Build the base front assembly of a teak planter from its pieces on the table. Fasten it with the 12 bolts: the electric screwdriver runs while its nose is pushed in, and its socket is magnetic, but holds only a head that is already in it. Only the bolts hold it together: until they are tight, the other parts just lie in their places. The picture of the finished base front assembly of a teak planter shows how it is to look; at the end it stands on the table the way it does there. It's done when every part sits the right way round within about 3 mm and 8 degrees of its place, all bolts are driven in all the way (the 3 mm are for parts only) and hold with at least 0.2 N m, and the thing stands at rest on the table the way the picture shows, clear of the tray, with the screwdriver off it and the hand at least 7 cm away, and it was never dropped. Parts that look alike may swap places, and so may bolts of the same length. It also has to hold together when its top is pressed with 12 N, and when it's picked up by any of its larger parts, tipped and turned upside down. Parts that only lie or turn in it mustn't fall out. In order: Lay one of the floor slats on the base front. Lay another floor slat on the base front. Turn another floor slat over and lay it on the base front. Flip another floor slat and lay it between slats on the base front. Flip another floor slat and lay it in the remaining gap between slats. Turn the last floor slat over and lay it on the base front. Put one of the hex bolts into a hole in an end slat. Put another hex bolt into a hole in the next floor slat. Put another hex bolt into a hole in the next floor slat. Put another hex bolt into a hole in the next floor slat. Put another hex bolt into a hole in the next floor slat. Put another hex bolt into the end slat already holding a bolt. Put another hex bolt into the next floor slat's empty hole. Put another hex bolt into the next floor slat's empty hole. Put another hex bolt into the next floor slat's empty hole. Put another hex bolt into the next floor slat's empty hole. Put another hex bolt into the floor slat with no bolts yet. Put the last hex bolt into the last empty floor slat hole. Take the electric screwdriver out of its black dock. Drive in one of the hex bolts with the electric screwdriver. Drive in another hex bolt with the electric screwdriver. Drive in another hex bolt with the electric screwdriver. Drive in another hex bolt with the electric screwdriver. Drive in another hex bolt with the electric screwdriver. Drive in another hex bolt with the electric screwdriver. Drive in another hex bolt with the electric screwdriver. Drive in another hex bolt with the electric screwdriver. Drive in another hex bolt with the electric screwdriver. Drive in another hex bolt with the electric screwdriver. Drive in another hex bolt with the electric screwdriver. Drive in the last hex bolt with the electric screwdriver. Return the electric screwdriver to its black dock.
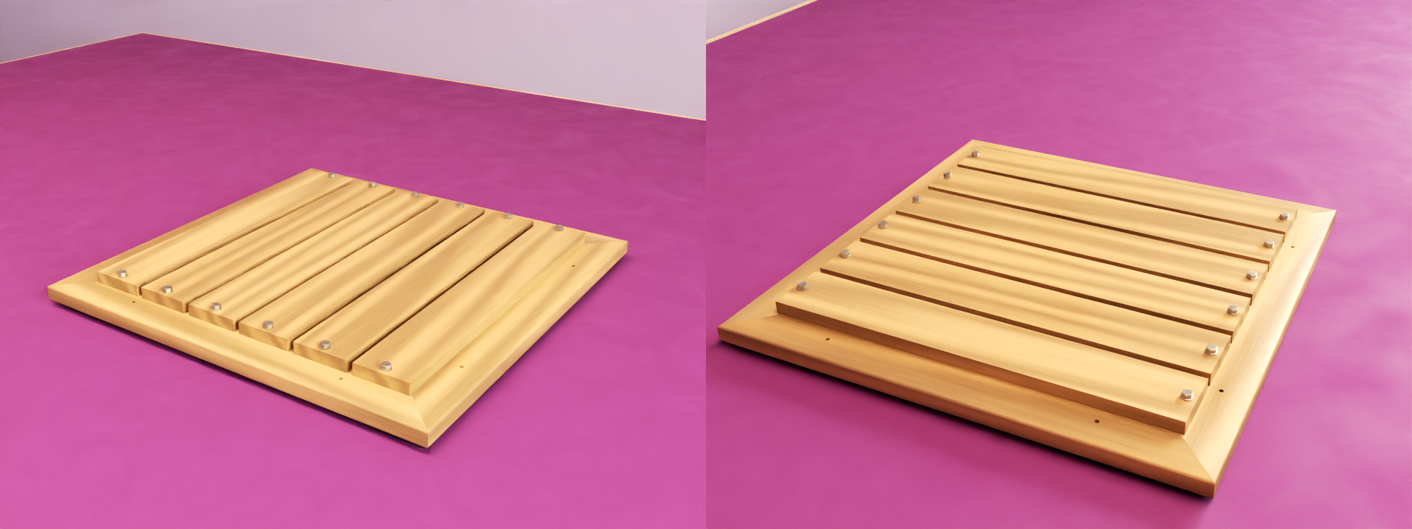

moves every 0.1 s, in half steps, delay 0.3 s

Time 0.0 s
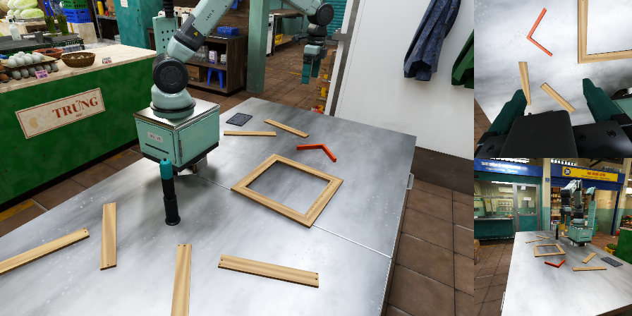C531 R575579531500600500446500416094e500494511

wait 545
R501502506500500500495
R503508517500502500500
R506516529500504500485
R510526544500508500500
R513536558500510500490
R511548567500510500500
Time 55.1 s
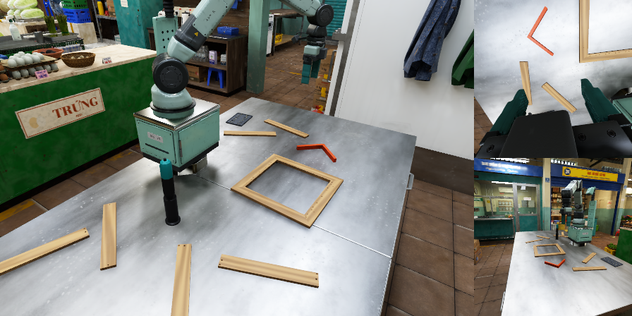C531 R575580533500600500445500416082e501494512

R513562568500508500495
R513574561501508498500
R512582555501508498500
R508584547500506500500
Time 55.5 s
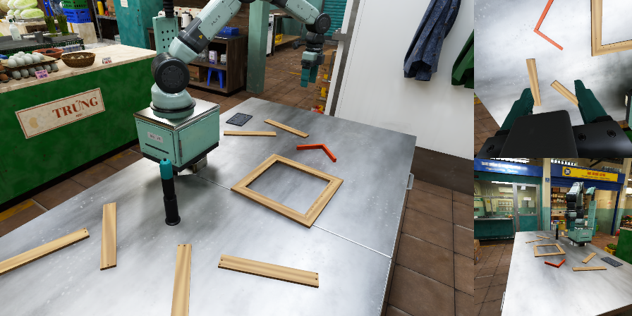C531 R578589546500600500439500420064e506500518

R505584541500506500500
R504588540501506498500
R505592538501504498503
R508592537500504500500
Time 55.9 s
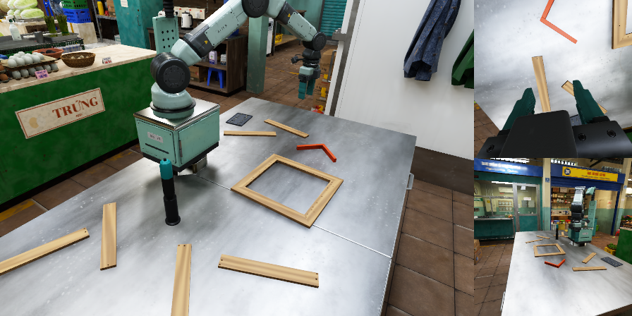C531 R580607558500600499435499424064e513512527

R512588535500504500495
R508582533501504498500
R505578531501504498500
R504568522500504500500
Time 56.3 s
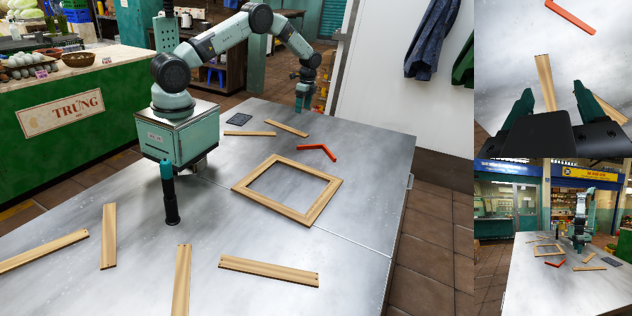C531 R581628566500600499432499426067e518525534

R504552512
R503538507
R502526501
hold
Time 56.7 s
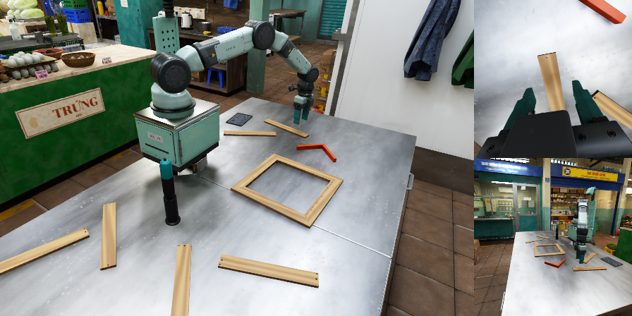C531 R583642572500600500430500428062e522540539

R500502500
hold
hold
hold
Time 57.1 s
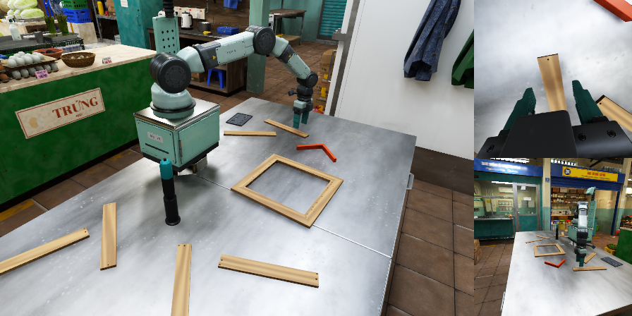C531 R583648572500600500430500428062e523545540

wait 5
R500502500500502500494
R500508500
R498516499500500500487
R498526499
R500534500
R502536501
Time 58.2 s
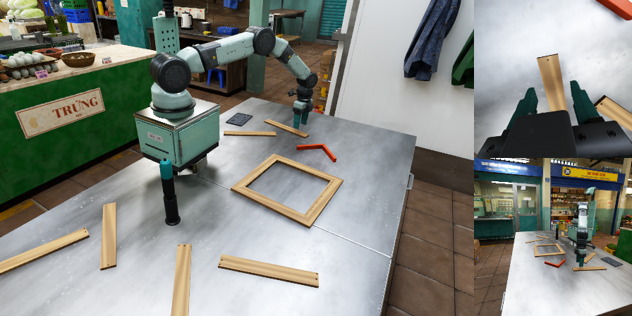C531 R583649572500600500430500429056e523545540

R502532501
R502524501
R500516500500500500503
R500510500
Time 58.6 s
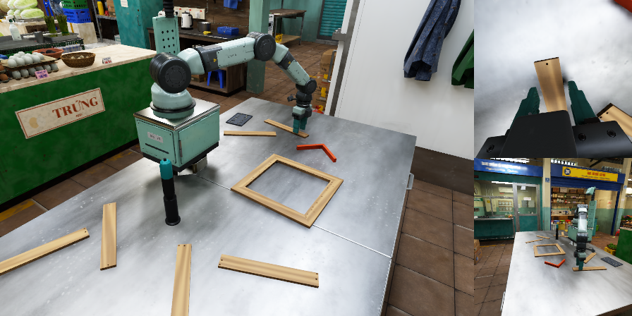C531 R583656572500600500430500429049e524551541

hold
R500500500500500500496
R500498500500500500460
R500500500500500500460
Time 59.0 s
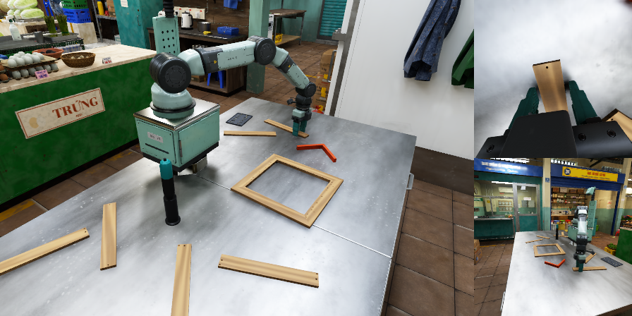C531 R583660572500600500430500429052e524554541

R500500500500500500460
R500500500500500500490
R500500500500500500490
R500500500500500500490
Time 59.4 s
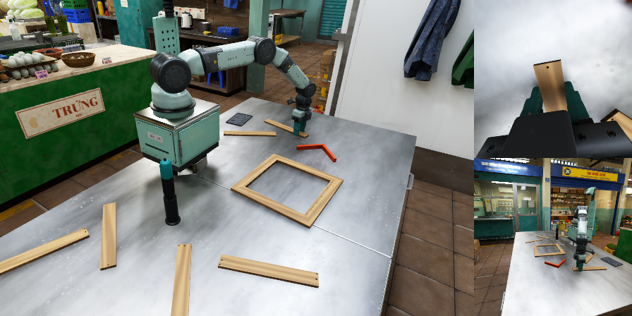C531 R583659572500600500430500429038e524554541

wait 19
R500496500
R498484499
R498466496
R499446487
R501436471500498500500
R502444445
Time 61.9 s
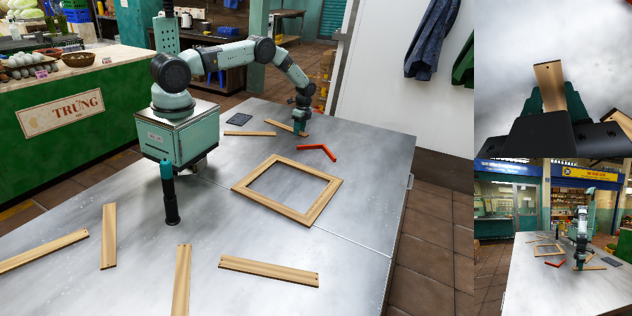C531 R583658572500600500430500429038e524552541

R502460418500496500500
R502474404
R503484402499496502500
R505488400
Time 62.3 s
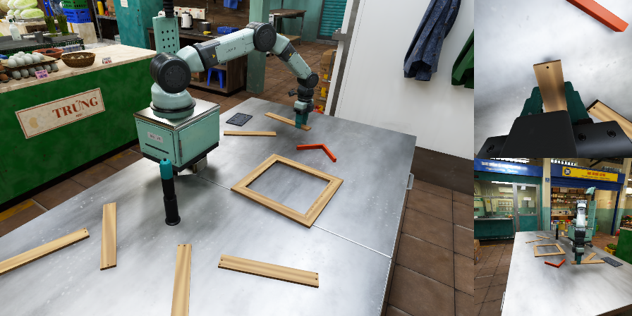C531 R583646566501600500431500428038e523540537

R505492400502496501500
R500496397
R500498397500496500500
R500498400
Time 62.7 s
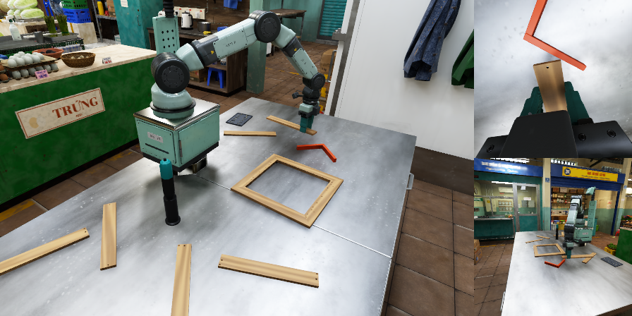C531 R584642544500600499433500426038e525530525

R502498394499496502500
R504500397
R505504393500496500500
R502506396
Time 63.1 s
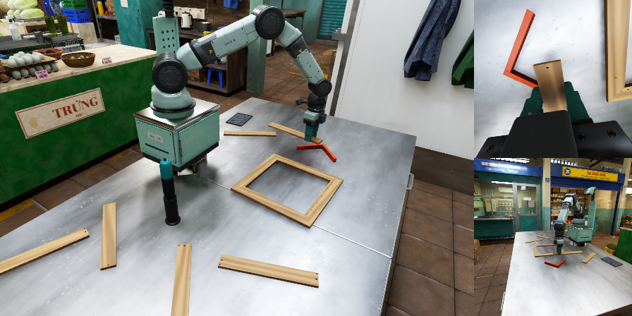C531 R584641521500600500435500424038e526526511

R500506400500496500500
R501508398500496500500
R502512404500496500500
R500516417
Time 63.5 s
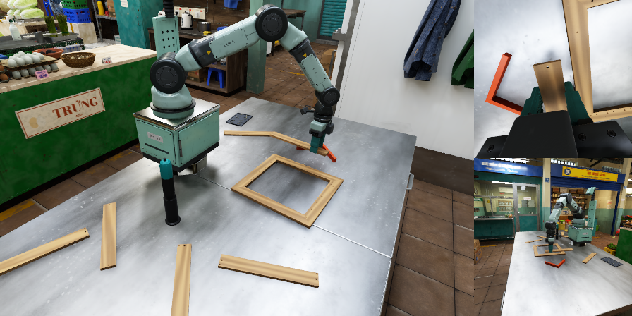C531 R585642498500600500437500422038e528525496

R500520438500498500500
R498526464
R499524484
R501514496
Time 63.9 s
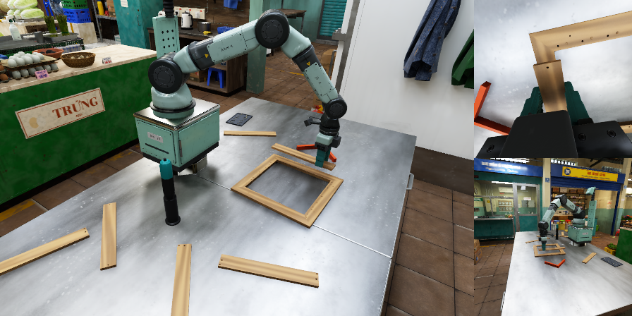C531 R585644477500600500439500420038e528528483

hold
hold
hold
hold
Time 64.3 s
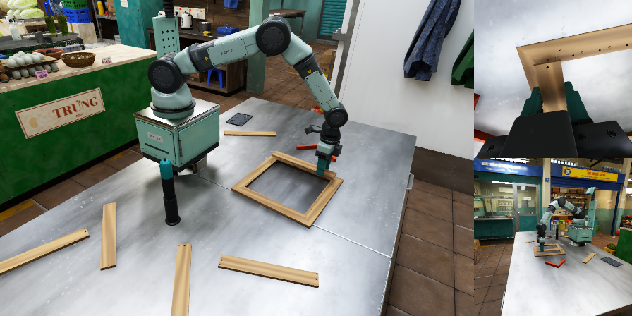C531 R585649472500600500440500420038e529532480

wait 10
R500502500
R501510498
R503520500
R500526500
R500524500
R500518500
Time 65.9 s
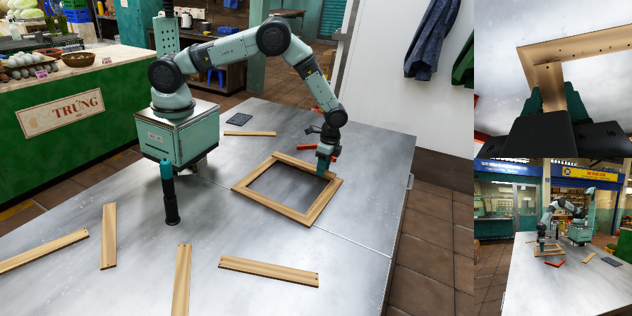C531 R585650472500600500440500420038e529533480

R498512499
hold
R498502499500500500500
hold
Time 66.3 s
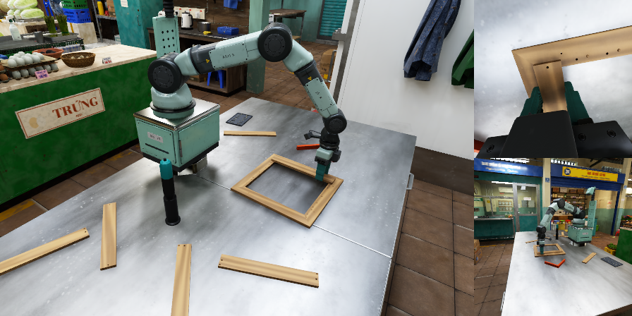C531 R585655472500600500440500420038e531536480

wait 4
R499500502
R500500503
hold
hold
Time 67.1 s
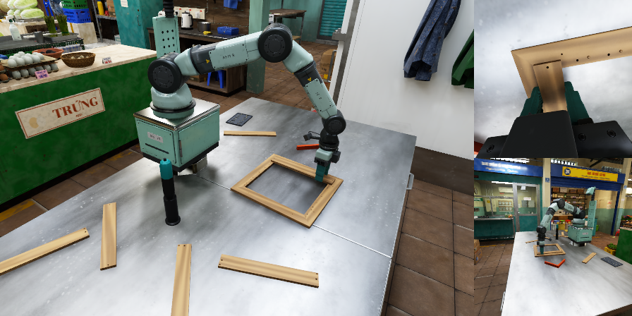C531 R585656472501600500440500420038e531537480

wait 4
R500500500500500500514
R500500500500500500508
hold
hold
hold
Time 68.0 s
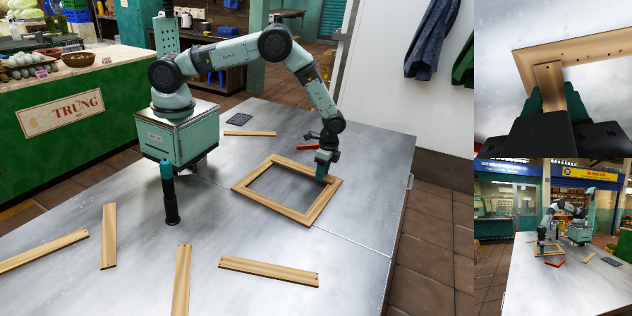C531 R585656472500600500440500420038e531537480

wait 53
R500498500
R500492500
R500482500
R498470499500502500505
R493462478500504500500
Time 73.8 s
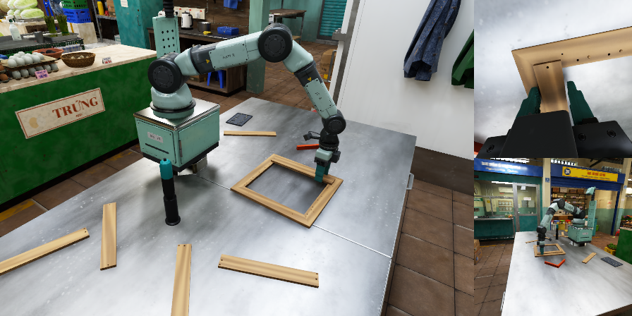C531 R585655472500600500440500420046e531536480

R488462452500506500504
R482466428500506500500
R475472411500506500503
R473476400500506500500
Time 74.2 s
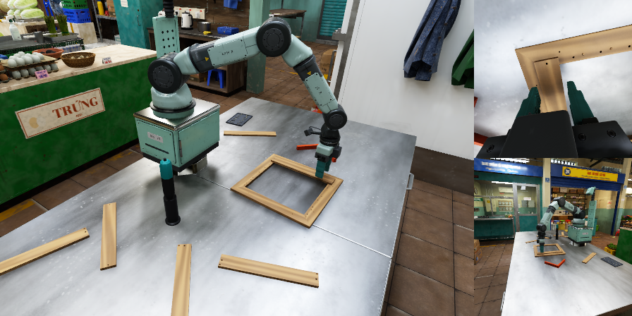C531 R585650471500600500439500421050e529532479

R471480399502506501506
R469482402500506500500
R467484405500506500500
R464486406500506500500
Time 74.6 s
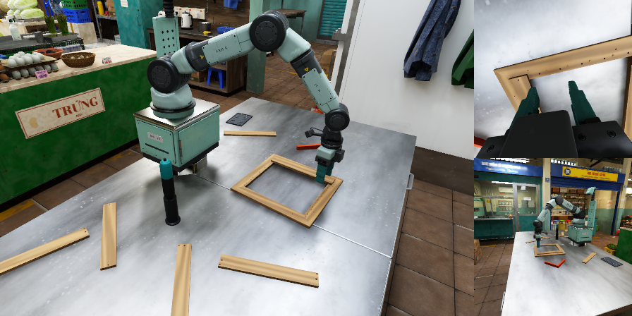C531 R580643452501600500435500424053e524527469

R459486405500506500504
R454486409500506500500
R450488411500508500500
R444490413499508502500
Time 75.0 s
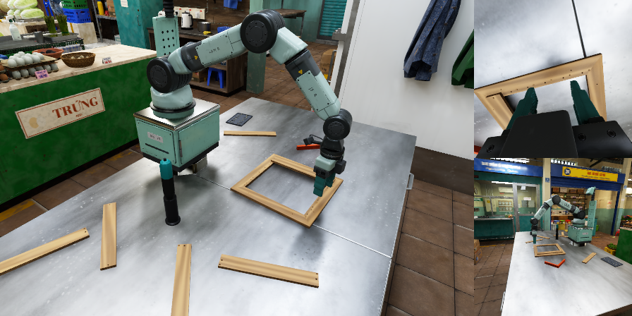C531 R572639430501600500432501427056e518526456

R436492420499506502500
R427492426500506500500
R421492432500506500505
R419492435500506500500
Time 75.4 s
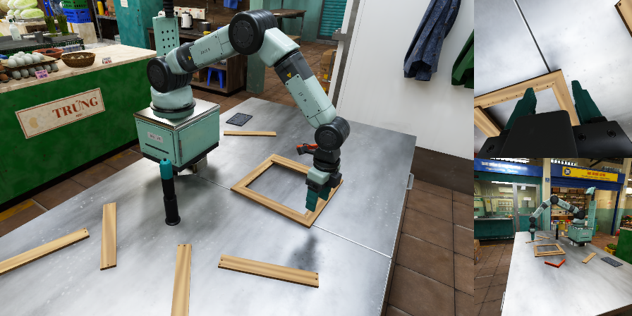C531 R562637411500600500428500430060e511525446

R415496440500506500500
R411496442500506500497
R409496445500506500500
R407498448500506500500
